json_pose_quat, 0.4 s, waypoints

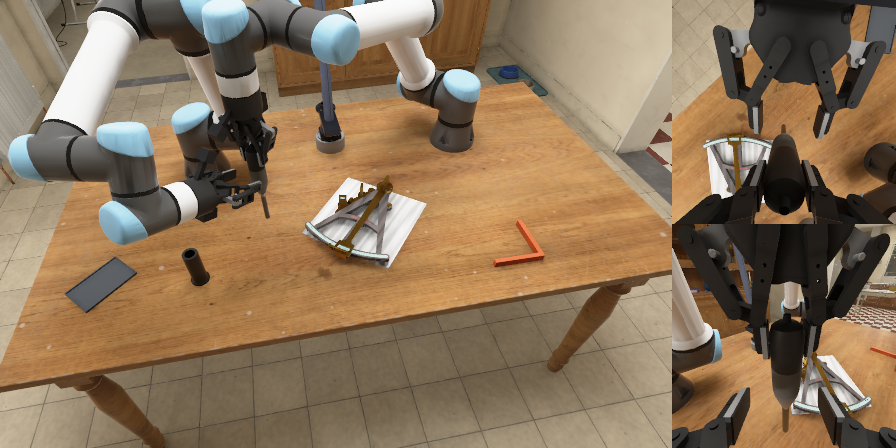R 481 -265 1044, -67 66 -34, 70 71 0, 68. L 451 -230 1091, 0 0 -100, -64 -77 0, 37. Camera 1204 -166 1625, -69 10 -72, 17 98 -3
{"right": {"position": [0.481, -0.265, 1.044], "rotation": [0.530, -0.310, -0.758, -0.218], "gripper": 0.068}, "left": {"position": [0.451, -0.230, 1.091], "rotation": [0.002, 0.940, -0.341, -0.002], "gripper": 0.037}}

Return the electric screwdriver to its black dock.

{"right": {"position": [0.459, -0.238, 1.030], "rotation": [0.534, -0.311, -0.755, -0.221]}, "left": {"position": [0.451, -0.230, 1.093], "gripper": 0.027}}
